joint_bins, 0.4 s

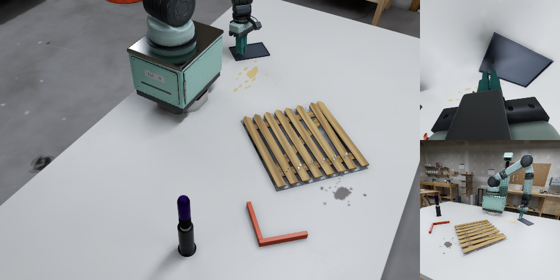R joints -79 51 4 124 -50 12 -39, 70 325 39, 9 -6 -99, 17 98 -5, 6. Camera 681 -920 958, -36 59 -72, 85 52 0

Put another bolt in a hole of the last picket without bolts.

161 118 134 133 156 133 144 19
